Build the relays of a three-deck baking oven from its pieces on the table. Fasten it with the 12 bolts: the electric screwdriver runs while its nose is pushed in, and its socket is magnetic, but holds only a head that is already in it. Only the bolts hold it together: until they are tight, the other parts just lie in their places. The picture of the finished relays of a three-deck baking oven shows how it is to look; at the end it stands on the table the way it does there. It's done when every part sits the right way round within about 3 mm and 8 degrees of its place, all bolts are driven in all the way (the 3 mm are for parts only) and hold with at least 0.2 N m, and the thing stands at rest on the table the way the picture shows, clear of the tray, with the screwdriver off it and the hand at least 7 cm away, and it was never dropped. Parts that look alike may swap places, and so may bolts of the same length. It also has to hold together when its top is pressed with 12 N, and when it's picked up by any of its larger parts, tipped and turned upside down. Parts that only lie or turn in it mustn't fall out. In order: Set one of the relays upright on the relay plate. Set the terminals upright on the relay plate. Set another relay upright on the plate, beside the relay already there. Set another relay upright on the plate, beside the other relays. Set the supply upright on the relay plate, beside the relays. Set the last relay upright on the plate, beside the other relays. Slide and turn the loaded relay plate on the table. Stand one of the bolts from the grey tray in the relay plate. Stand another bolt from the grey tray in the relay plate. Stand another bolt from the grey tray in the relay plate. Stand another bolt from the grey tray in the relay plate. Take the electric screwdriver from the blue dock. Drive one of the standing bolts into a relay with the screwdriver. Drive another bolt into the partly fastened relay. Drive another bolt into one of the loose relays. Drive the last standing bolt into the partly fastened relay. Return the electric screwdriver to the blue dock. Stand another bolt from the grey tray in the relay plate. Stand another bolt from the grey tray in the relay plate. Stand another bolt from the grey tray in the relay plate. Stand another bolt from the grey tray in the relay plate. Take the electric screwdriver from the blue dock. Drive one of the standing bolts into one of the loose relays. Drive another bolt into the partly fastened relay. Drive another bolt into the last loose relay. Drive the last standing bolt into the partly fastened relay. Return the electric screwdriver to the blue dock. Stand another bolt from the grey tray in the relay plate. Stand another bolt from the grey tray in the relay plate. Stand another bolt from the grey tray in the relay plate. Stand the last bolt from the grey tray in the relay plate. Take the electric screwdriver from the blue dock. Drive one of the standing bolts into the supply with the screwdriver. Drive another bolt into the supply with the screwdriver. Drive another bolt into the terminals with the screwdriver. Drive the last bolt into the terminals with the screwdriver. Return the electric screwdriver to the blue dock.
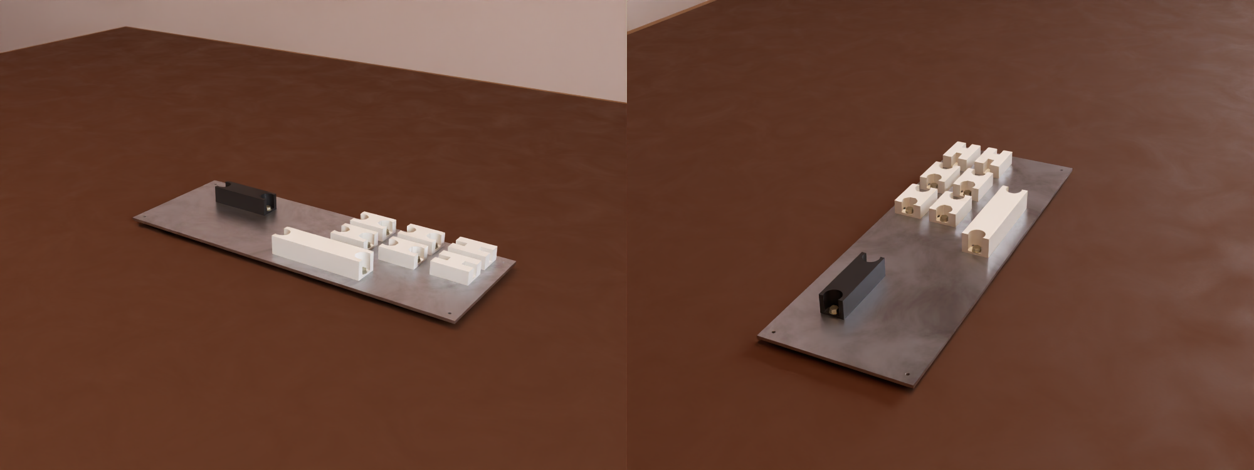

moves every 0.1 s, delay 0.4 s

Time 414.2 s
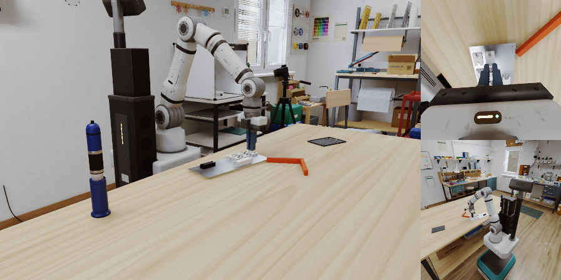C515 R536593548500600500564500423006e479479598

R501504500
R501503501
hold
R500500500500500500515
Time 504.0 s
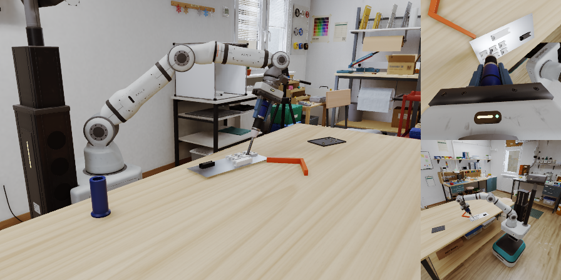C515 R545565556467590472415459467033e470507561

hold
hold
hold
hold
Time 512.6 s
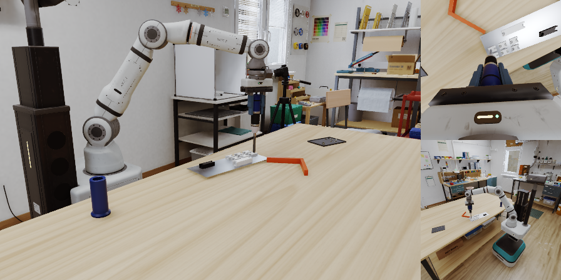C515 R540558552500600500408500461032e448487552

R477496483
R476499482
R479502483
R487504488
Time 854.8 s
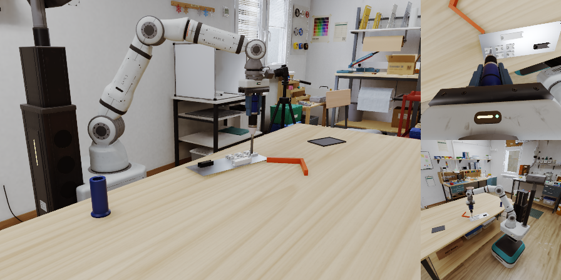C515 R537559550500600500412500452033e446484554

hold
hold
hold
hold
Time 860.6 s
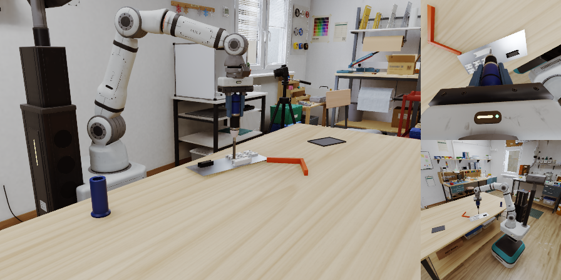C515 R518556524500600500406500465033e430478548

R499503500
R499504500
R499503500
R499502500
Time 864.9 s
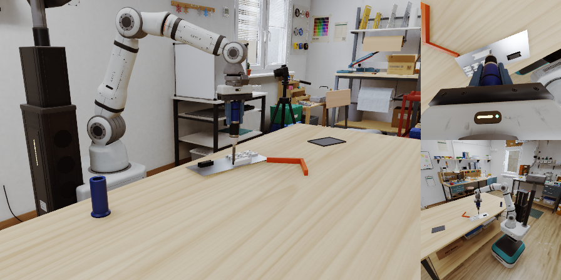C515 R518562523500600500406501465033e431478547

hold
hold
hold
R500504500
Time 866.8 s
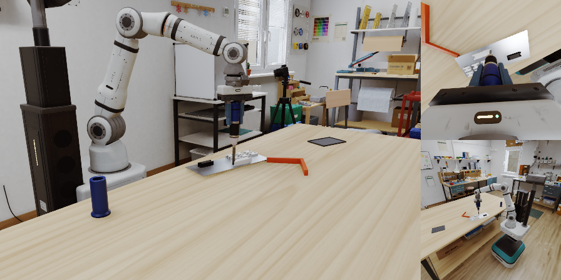C515 R518562524500600500406500465033e431478547

R488501490505501493500
R487502489506501492500
R486504489506500491500
R486504489506500491500
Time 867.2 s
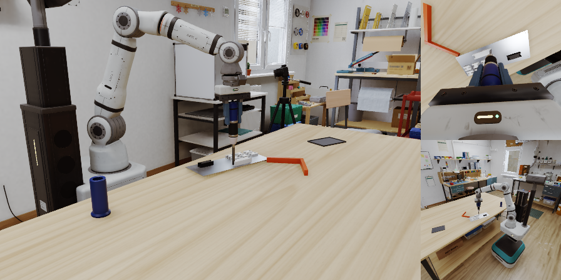C515 R516562522505600504407506465033e429477547

R486504489506500491500
R487505489506500491500
R488506491505500492500
R491505493504500494500
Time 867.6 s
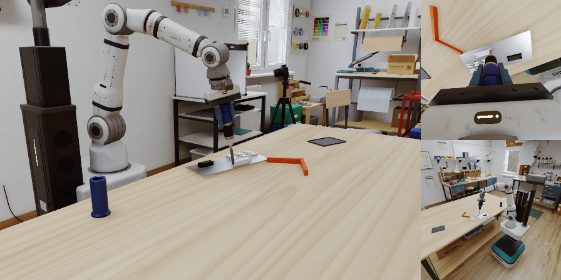C515 R511562518520597515409524467033e421475547

R494503495502500496500
R498499498
R500493500499501500500
R500487500
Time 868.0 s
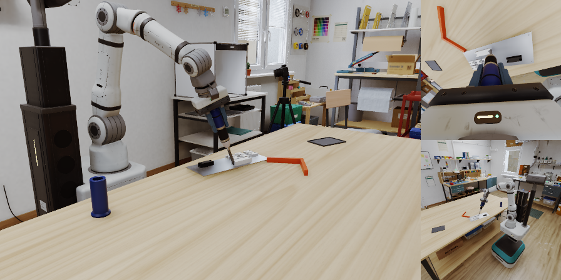C515 R506564514534591525413540470033e415474546

R498487500
R499492500
hold
R500499500
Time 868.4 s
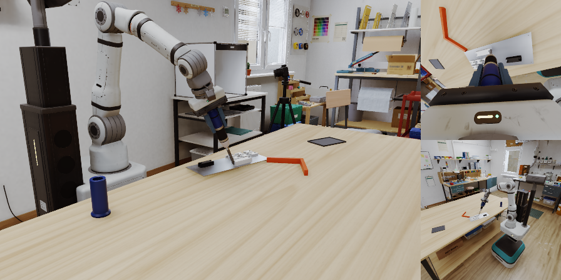C515 R505563514536590526414542471033e413474546

hold
hold
hold
hold
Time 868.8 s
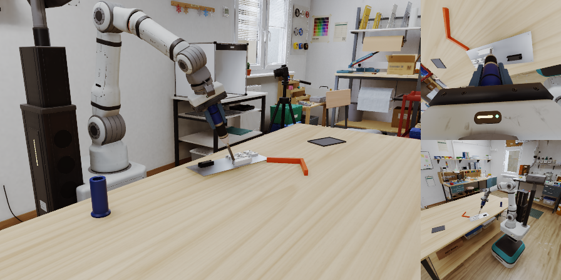C515 R505561514536590526414543471033e412474547

R501498501
R502496503
R506494508499500502500
R511492514497500504500
R517490523496500505500
R522489532495500507500
R527488538494499508500
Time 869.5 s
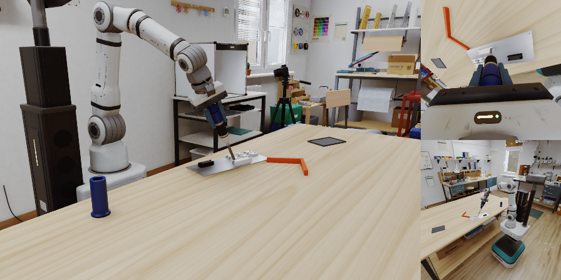C515 R505560514536590525414542471033e412474547

R531489541494499509500
R530491542494500509500
R529494542493500509500
R527495541493500509500
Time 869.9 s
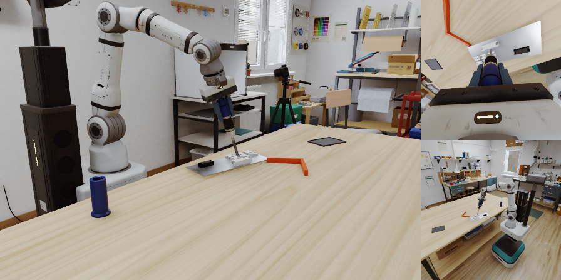C515 R513556525527595519410531469033e414474549

R527496539494500508500
R525498535495500507500
R520501528496500506500
R514503518497500504500
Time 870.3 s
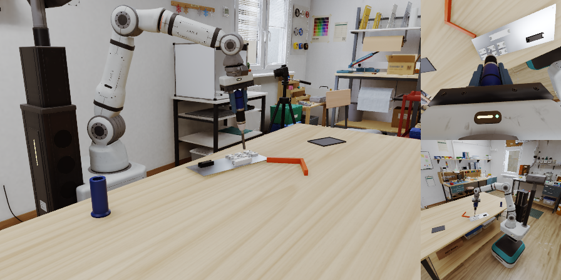C515 R526553543513599509407515466033e426476551

R508504510498500502500
R504503504499500501500
hold
hold
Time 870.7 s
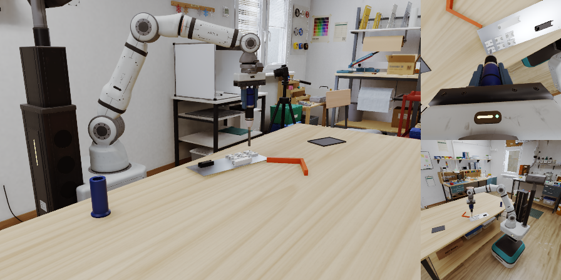C515 R535554556502600502406503465033e440481556

hold
hold
hold
hold
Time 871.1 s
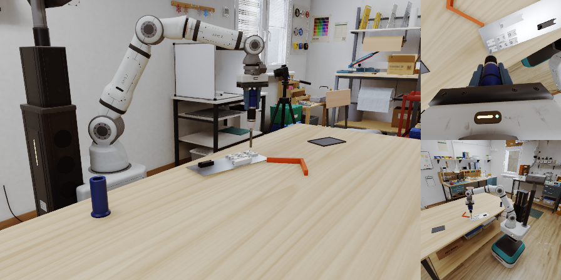C515 R537555558501600500406501465033e444483557

hold
R500498500500500501500
hold
R500499500500500500500
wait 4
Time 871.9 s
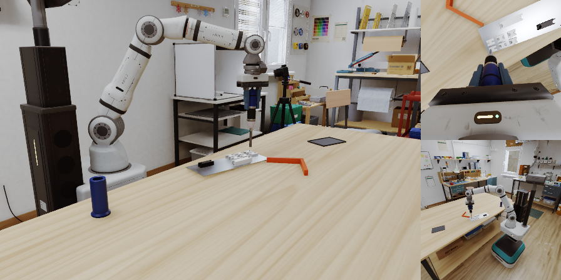C515 R537555558500600500406500465033e445484557

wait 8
R499499500
R499500501
R498502501
R498504501
R498505501
R499504501
R499503500
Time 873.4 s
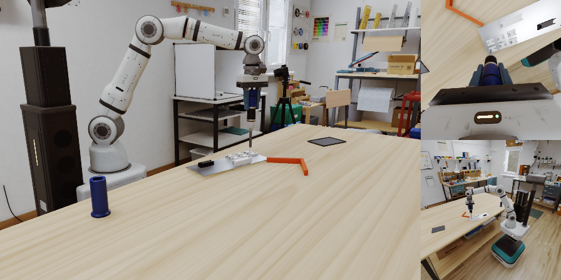C515 R537555558500600500406500465033e444483557

hold
hold
hold
hold
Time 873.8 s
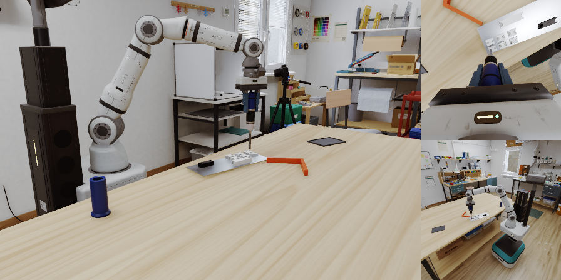C515 R536557558500600500406500465033e444483557

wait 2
R501500501
R502502501
R501502501
R500501500
R500501500500490500500
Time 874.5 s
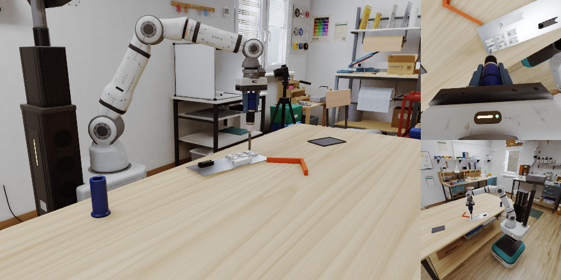C515 R536558558500600500406500465033e444483557

R500501500500477500500
R500501500500465500500
R500501500500457500500
R500501500500457500500
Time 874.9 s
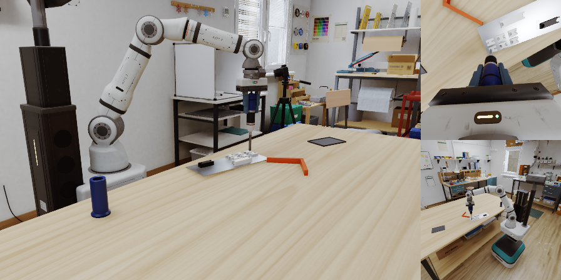C515 R537559558500600500407501464033e444484557

R500500500500463500500
R500500500500483500500
R500500500500509500500
R500499500500530500500
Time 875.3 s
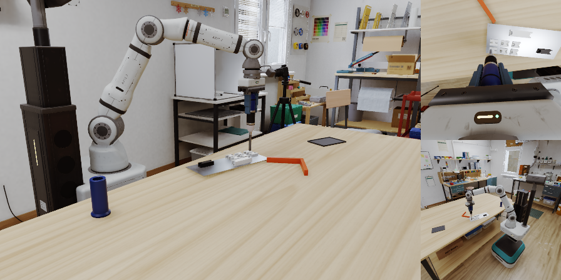C515 R537559558500600501438501422033e445484557

R500499500500542500500
R500499500500543500500
R500500500500539500500
R500500500500528500500
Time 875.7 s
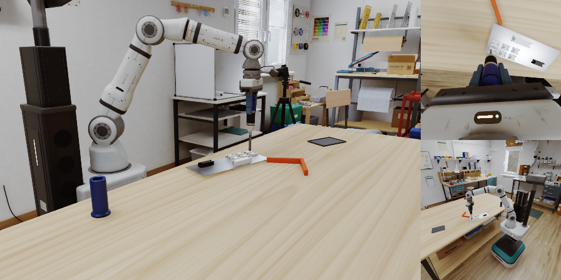C515 R536559558500600501446501416033e445484557

R500500500500514500500
hold
hold
hold
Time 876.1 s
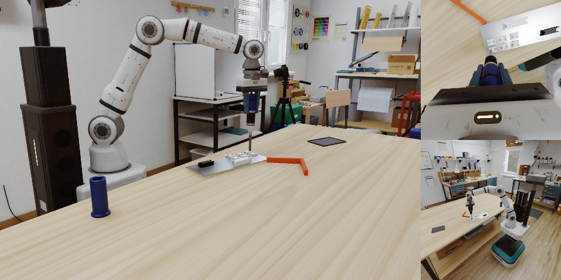C515 R537559558500600500409500459033e445484557

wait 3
R500496500
R499490499
R499487499
R498490498
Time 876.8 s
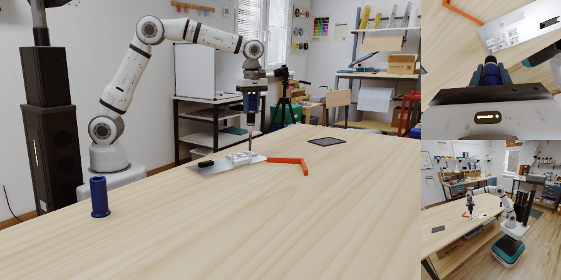C515 R537559558500600500406500465033e445484557

R495493495
R489493490
R481493483
R473495475
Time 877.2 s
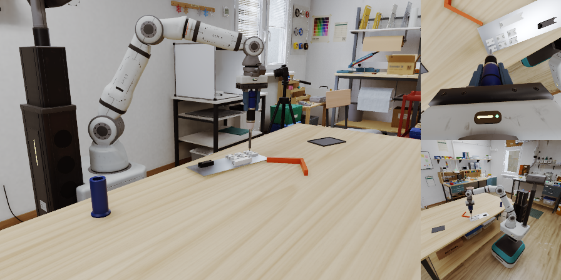C515 R536556558500600500406500465033e444483557

R467497471
R463498469
R463498470
R465498469
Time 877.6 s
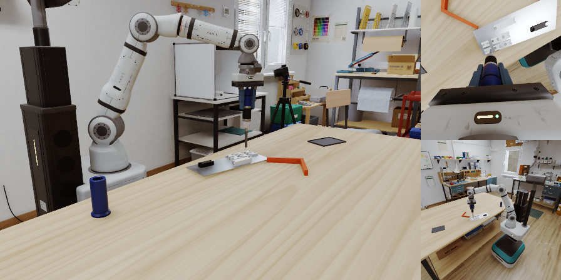C515 R531554553500600500406501465033e440481556

R466498470
R466500471
R469501475
R476502480
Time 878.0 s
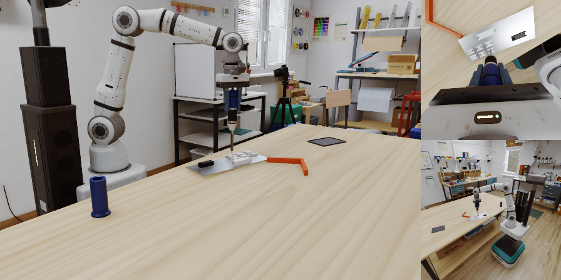C515 R516554540501600501406501465033e426476553

R484501487
R491501493
R496501497
hold
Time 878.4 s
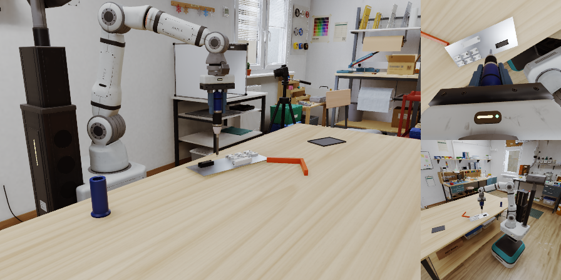C515 R502554529501600501406501465033e415474552

hold
hold
hold
hold
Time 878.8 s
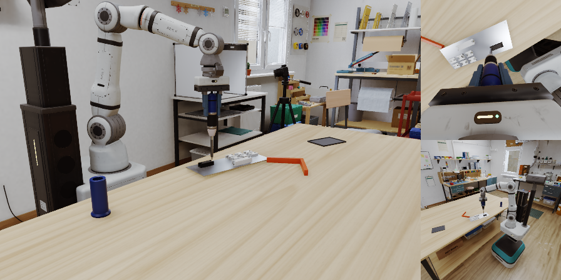C515 R499555526500600500406500465033e412473552

hold
hold
hold
hold
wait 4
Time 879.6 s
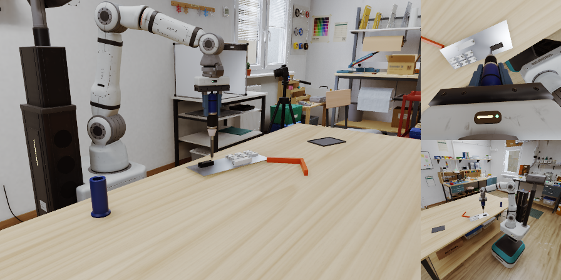C515 R499555526500600500406500465033e412473552

hold
hold
hold
hold
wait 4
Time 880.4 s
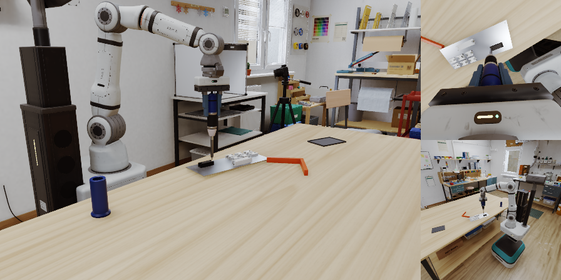C515 R499555526500600500406500465033e412473552

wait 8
R500500499
R500501499
R499503499
R499504499
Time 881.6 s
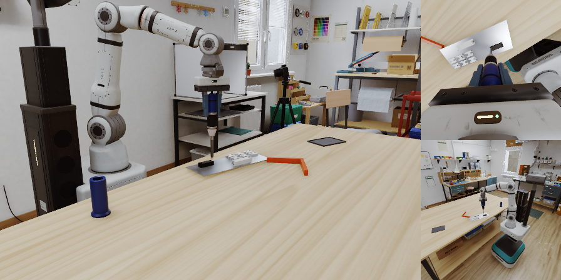C515 R499555526500600500406500465033e412473552

R499504499
R499504500
R499504501
R500504501
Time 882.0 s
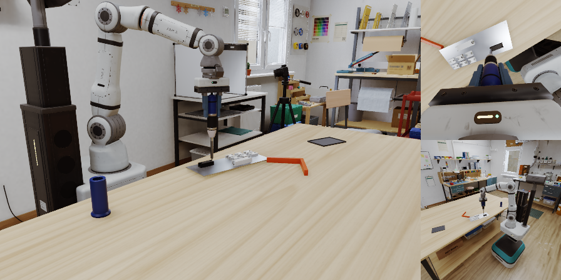C515 R499556526500600500406500465033e412473552

R500499500
hold
hold
hold
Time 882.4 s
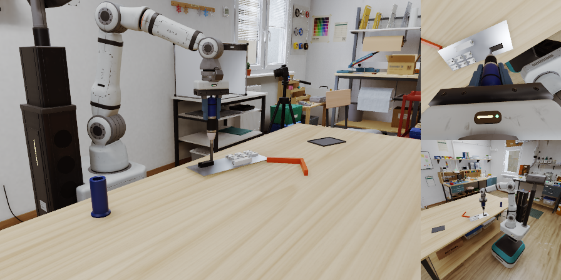C515 R498558526500600500406500465033e413473552

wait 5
R501498501
hold
R500500500
R500502500
R500504500
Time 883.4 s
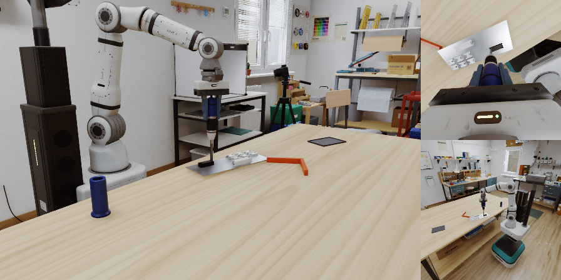C515 R498558526500600500406500465033e413473552

R500504501
R500504500
hold
R500499500
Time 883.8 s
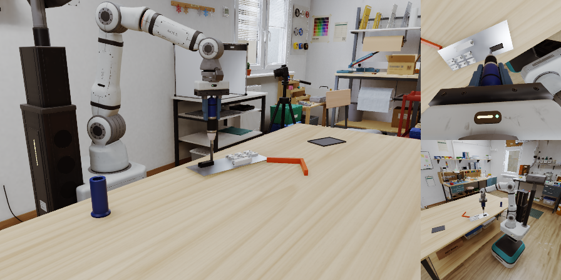C515 R499559526500600500406500465033e413473552

hold
hold
hold
hold
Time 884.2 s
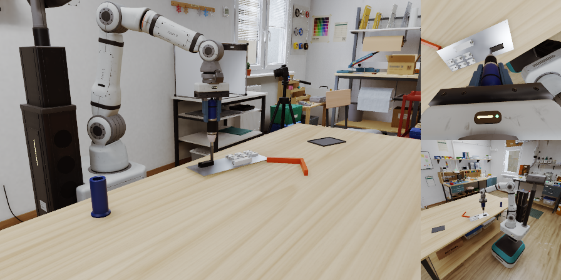C515 R499560526500600500406500465033e414473552

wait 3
R500500500
R500502500
R500504500
R500504500
hold
R500503500
R500504500
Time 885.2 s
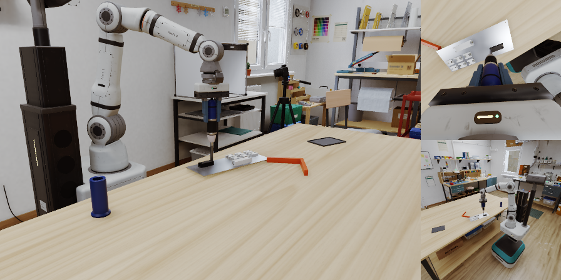C515 R499561526500600500406500465033e414473552

hold
hold
hold
hold
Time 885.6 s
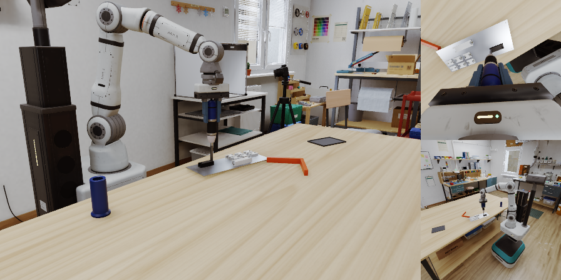C515 R499561526500600500406500465033e414473552

R500504500
hold
hold
hold
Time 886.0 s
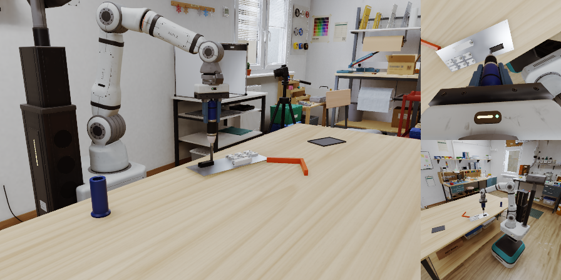C515 R499561526500600500406500465033e414474552

hold
R500504500
hold
hold
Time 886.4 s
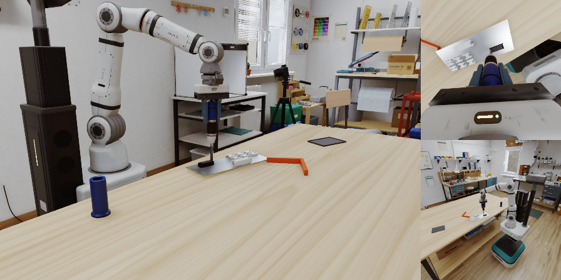C515 R499561526500600500406500465033e414474552

hold
R500504500
hold
hold
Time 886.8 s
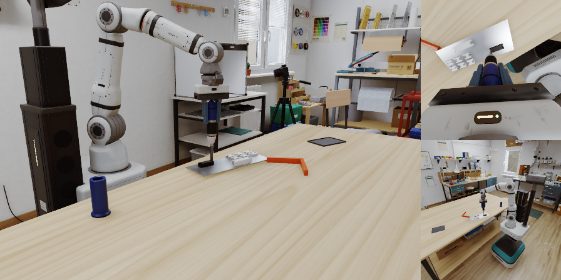C515 R499562526500600500406500465033e414474552

hold
R500504500
hold
hold
